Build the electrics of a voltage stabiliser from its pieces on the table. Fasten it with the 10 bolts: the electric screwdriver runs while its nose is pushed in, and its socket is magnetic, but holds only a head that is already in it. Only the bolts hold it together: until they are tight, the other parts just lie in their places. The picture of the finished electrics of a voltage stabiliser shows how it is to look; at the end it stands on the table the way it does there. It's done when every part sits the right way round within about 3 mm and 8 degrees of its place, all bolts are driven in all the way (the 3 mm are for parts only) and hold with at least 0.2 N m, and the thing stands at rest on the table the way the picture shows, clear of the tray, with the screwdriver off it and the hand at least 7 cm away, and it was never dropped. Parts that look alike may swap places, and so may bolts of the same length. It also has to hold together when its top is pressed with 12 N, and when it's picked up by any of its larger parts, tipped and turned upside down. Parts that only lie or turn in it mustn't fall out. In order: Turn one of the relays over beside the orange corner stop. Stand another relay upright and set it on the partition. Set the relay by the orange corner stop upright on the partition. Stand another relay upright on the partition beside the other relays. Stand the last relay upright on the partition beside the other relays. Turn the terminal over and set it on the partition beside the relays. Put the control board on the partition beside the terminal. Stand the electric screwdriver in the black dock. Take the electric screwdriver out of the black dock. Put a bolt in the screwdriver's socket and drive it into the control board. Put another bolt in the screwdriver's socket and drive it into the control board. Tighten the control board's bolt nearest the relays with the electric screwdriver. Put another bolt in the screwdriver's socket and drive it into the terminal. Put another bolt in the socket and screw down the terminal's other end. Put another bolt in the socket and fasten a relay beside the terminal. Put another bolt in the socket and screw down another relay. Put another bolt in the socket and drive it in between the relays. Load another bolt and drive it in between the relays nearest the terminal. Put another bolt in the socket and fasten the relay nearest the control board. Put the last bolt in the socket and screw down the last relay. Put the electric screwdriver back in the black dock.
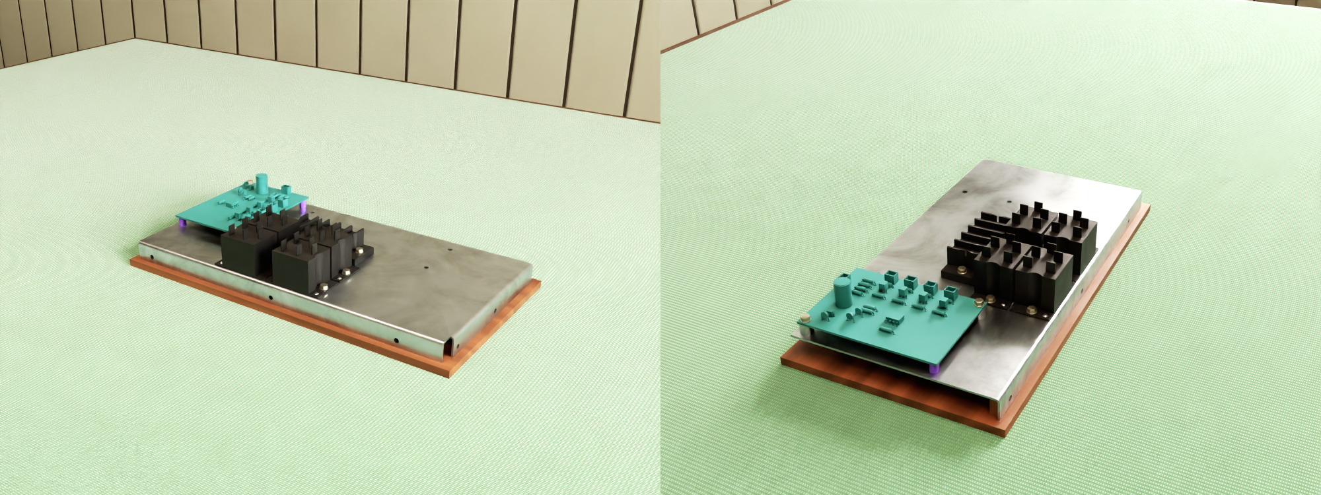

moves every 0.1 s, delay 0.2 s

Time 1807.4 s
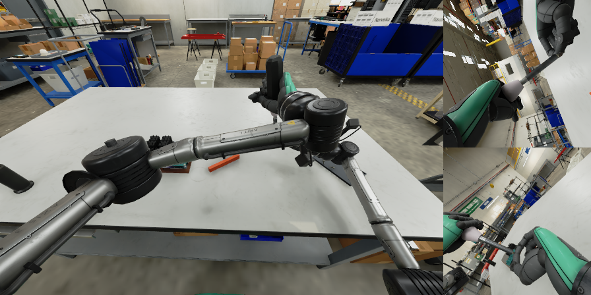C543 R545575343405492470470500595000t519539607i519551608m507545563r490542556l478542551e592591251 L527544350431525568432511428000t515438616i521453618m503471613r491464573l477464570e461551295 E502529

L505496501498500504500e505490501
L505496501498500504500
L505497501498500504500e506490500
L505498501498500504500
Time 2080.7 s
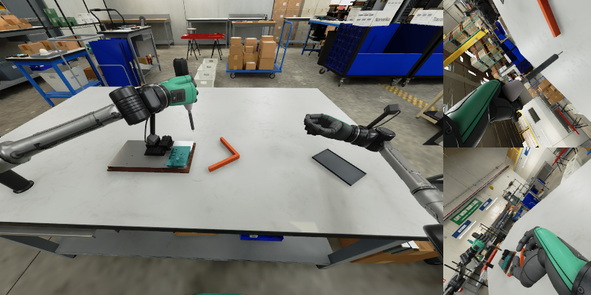C543 R576570353405493471470500596003t517534607i518560608m506543574r490541566l479539560e605569264 L471548375481510598402489482000t515438616i521453618m503472613r491464572l477464570e393546272 E502529

L461508510499492501500
L468509508499493500500
L473508506499494500500
L483510503
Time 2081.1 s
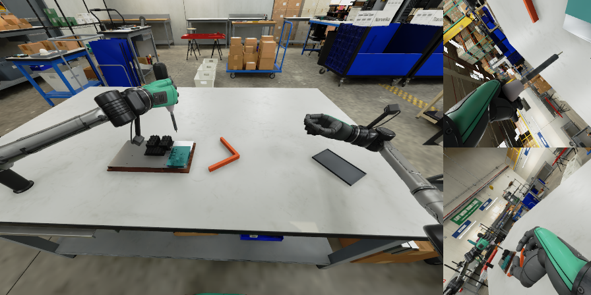C543 R576570353405493471470500596003t517534607i518560608m506543574r490541566l479539560e605569264 L453552380467511594406487469000t515438616i521453618m503472613r491464572l477464570e389547267 E502529

L492512501
L498509500m500501500
Lt512487491
L501499499r499497492
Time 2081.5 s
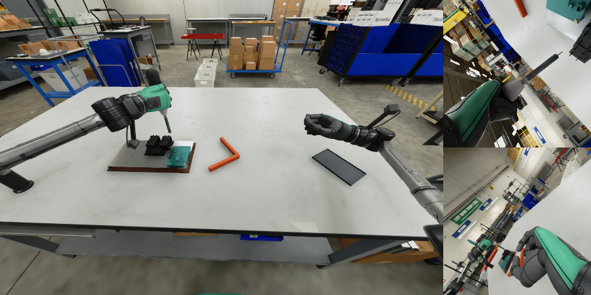C543 R576570353405493471470500596003t517534607i518560608m506543574r490541566l479539560e605569264 L447557382464511592407487465000t515438616i521453618m503472613r491464572l477464570e388548265 E502529

L501499499499500499500
Lm500501498
hold
hold
Lm499500500
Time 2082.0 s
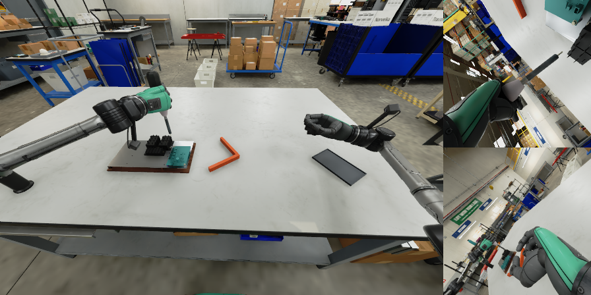C543 R576570353405493471470500596003t517534607i518560608m506543574r490541566l479539560e605569264 L447558382464511592407487465000t515438616i521453618m504472613r490465572l477464570e388549265 E502529

hold
hold
Lm500501500
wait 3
Lm500501499
hold
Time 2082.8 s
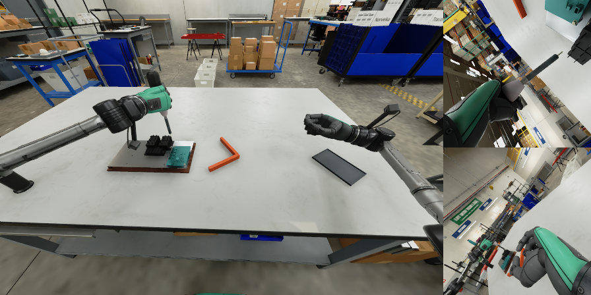C543 R576570353405493471470500596003t517534607i518560608m506543574r490541566l479539560e605569264 L447558382464511592407487465000t515438616i521453618m503472613r490465572l477464570e388549265 E502529

hold
hold
hold
hold
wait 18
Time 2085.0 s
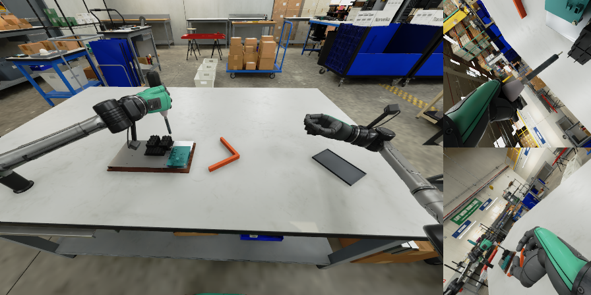C543 R576570353405493471470500596003t517534607i518560608m506543574r490541566l479539560e605569264 L447558382464511592407487465000t515438616i521453618m504472613r490465572l477464570e388549265 E502529

hold
hold
hold
hold
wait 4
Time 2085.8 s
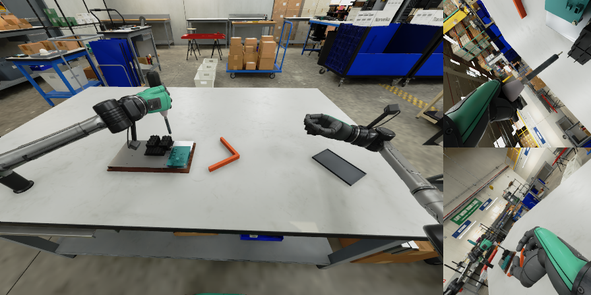C543 R576570353405493471470500596003t517534607i518560608m506543574r490541566l479539560e605569264 L447558382464511592407487465000t515438616i521453618m504472613r490465572l477464570e388549265 E502529

hold
hold
hold
hold
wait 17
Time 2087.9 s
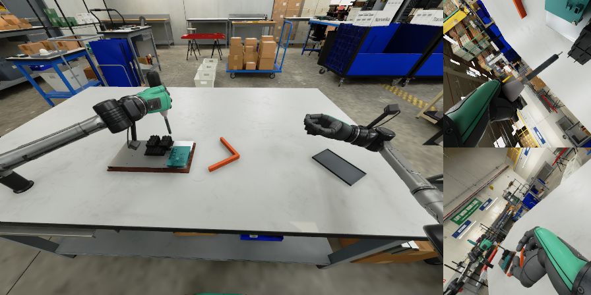C543 R576570353405493471470500596003t517534607i518560608m506543574r490541566l479539560e605569264 L447558382464511592407487465000t515438616i521453618m504472613r490465572l477464570e388549265 E502529

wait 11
Lm499501499
hold
L500500498
L500501497
L500503497
L500504498
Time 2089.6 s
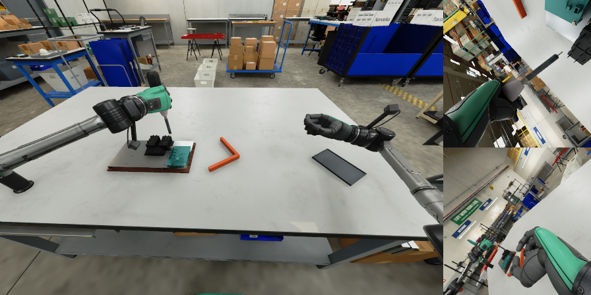C543 R576570353405493471470500596003t517534607i518560608m506543574r490541566l479539560e605569264 L447558382464511592407487465000t515438616i521453618m503472613r490465572l477464570e388549265 E502529

L500504499t511487492
L499503499
L499504499
L500505499
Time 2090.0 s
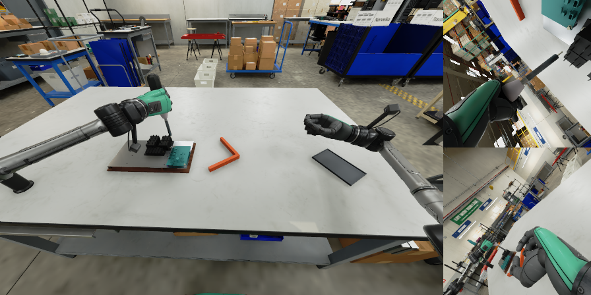C543 R576570353405493471470500596003t517534607i518560608m506543574r490541566l479539560e605569264 L447560381464511592407487465000t515438616i521453618m503472613r490465572l477464570e388550264 E502529

L501505499
L501504499
L500504499
L499504499
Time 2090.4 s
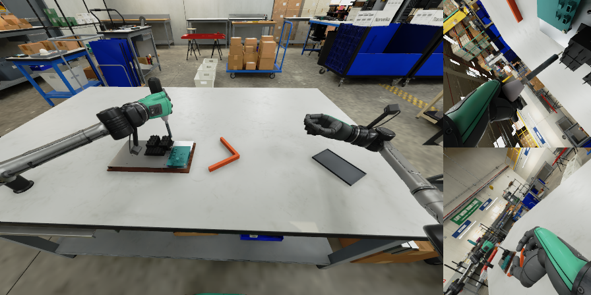C543 R576570353405493471470500596003t517534607i518560608m506543574r490541566l479539560e605569264 L447563381464511592407487465000t515438617i521453618m503472613r490465572l477464570e388551264 E502529

L499504499
L499504499
L499502499
L499501499
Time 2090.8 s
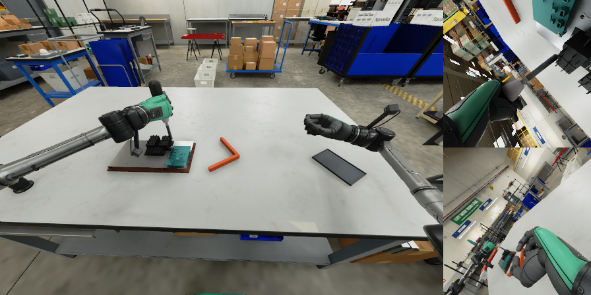C543 R576570353405493471470500596003t517534607i518560608m506543574r490541566l479539560e605569264 L446565381464511592407487465000t515438617i521453618m503472613r490465572l477464570e388552264 E502529

L499501499
L499501500
L500500500
L500500499
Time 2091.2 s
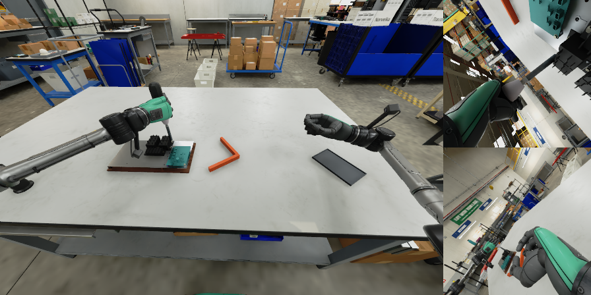C543 R576570353405493471470500596003t517534607i518560608m506543574r490541566l479539560e605569264 L446566381464511592407487465000t515438617i521453618m503472613r490465572l477464570e388552263 E502529

L500501498m500501499
hold
L500500499
hold
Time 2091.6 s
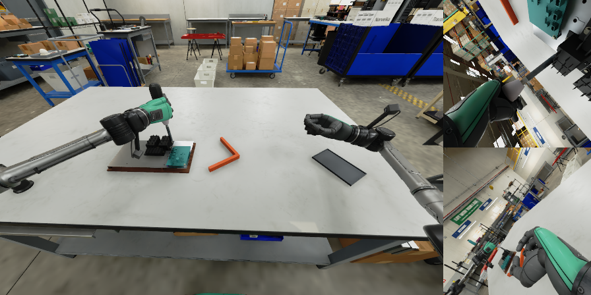C543 R576570353405493471470500596003t517534607i518560608m506543574r490541566l479539560e605569264 L446567381464511592407487465000t515438617i521453618m503472613r490465572l477464570e388553263 E502529

L500500499
L500501499
hold
L500500500
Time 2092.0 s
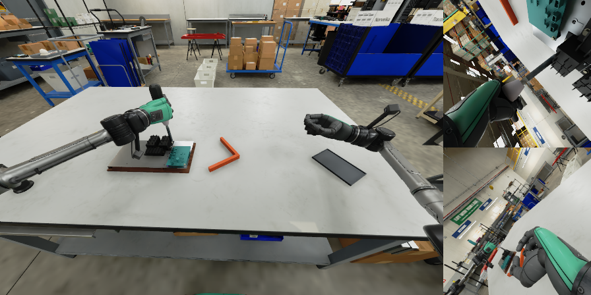C543 R576570353405493471470500596003t517534607i518560608m506543574r490541566l479539560e605569264 L446567381464511592407487465000t515438616i521453618m503472613r490465572l477464570e388553263 E502529

L500500499
L500500499
L500500499e500497500
L500501499
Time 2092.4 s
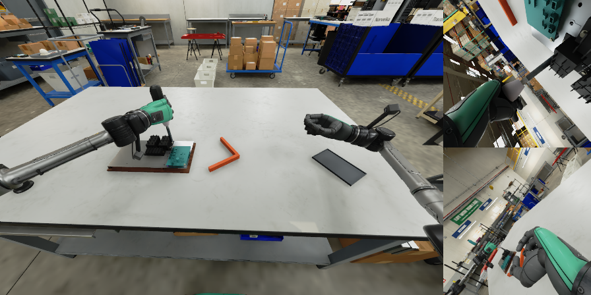C543 R576570353405493471470500596003t517534607i518560608m506543574r490541566l479539560e605569264 L446568381464511592407487465000t515438616i521453618m503472613r490465572l477464570e388553263 E502529

hold
L500501499
L500500499
L500500499
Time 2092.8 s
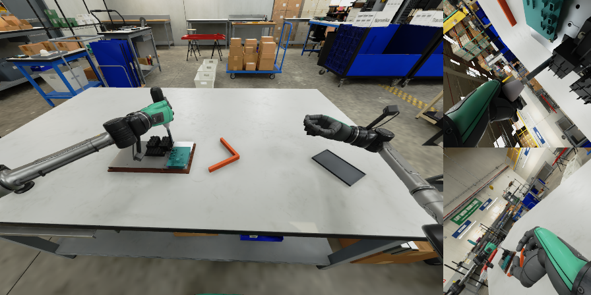C543 R576571353405493471470500596003t517534607i518560608m506543574r490541566l479539560e605570264 L446569381464511592407487465000t515438616i521453618m503472613r490465572l477464570e389554263 E502529

L500500498
Lt512487491
L500500499
L500499499
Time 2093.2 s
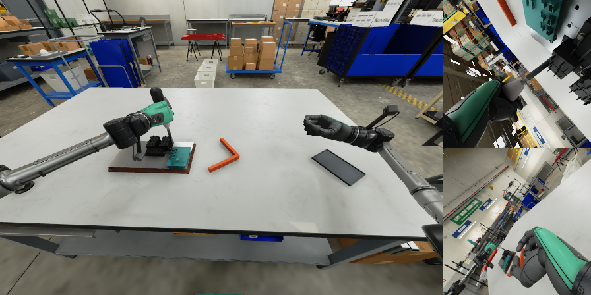C543 R576571353405493471470500596003t517534607i518560608m506543574r490541566l479539560e605570264 L446569381464511592407487465000t515438616i521453618m503472613r490465572l477464570e389554263 E502529

hold
hold
hold
hold
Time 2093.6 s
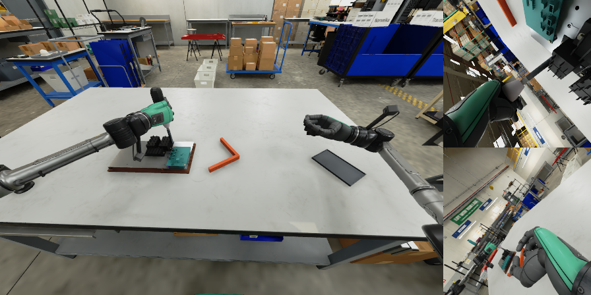C543 R576571353405493471470500596003t517534607i518560608m506543574r490541566l479539560e605570264 L446569381464511592407487465000t515438616i521453618m503472613r490465572l477464570e388554263 E502529

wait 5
L500501499
L500503499
L500505499
L500506500
L500506500m500501500
hold
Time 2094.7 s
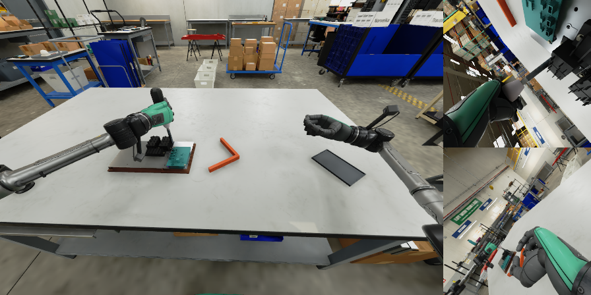C543 R576570353405493471471500596003t517534607i518560608m506543574r490541566l479539560e605570265 L446570381464511592407488465000t515438616i521453618m503472613r490465572l477464570e389554263 E502529

L500505499
L500505499
hold
hold
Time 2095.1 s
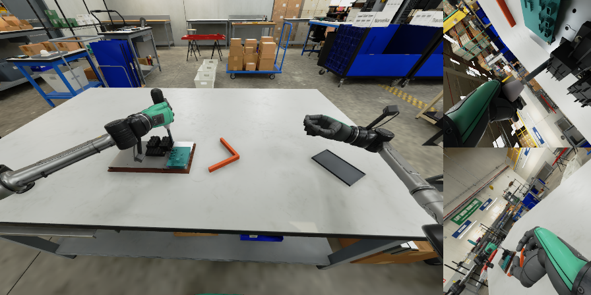C543 R576571353405493471470500596003t517534607i518560608m506543574r490541566l479539560e605570265 L446571382464512592407488465000t515438616i521453618m504472613r490465572l477464570e389555264 E502529

hold
L501505499
hold
Lm499501498
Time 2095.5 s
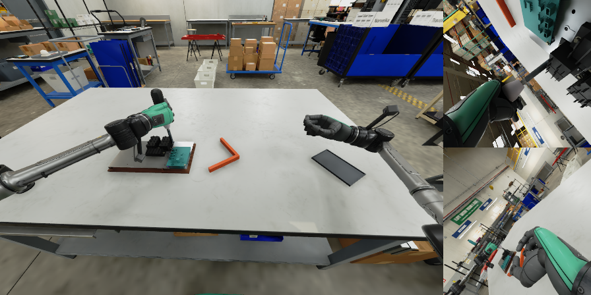C543 R575571353405493471470500596003t517534607i518560608m506543574r490541566l479539560e605570265 L446571382463512592407488465000t515438616i521453618m504472613r490465572l477464570e389555264 E502529

L500504499
Lm500501499
hold
hold
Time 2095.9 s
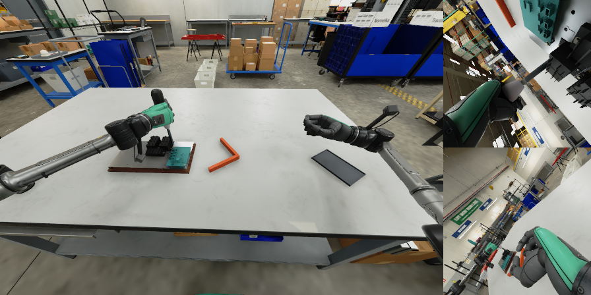C543 R576570353405493471470500596003t517534607i518560608m506543574r490541566l479539560e605570265 L446571382463512592407488465000t515438616i521453618m503472612r490465572l477464570e389555264 E502529

L501504499
hold
L500505499
hold
